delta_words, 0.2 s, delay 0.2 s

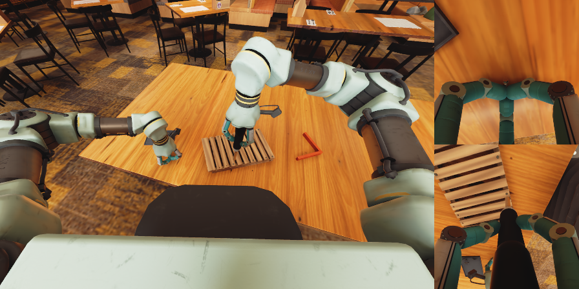R 69 382 302, -3 100 -1, -52 -3 -86, 22, tips 0 -17 145, 23 9 146, -13 9 146. L -218 596 343, 0 100 0, 100 0 -3, 0, tips 0 8 132, 6 -4 132, -7 -4 132. Base. Camera 598, 0 81 58, 100 0 0

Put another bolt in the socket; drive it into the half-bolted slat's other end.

R up 1 close 15t502517491i470487482m523489485 L up 32 tipaway 0t500497498i496503497m504503497 B500500500
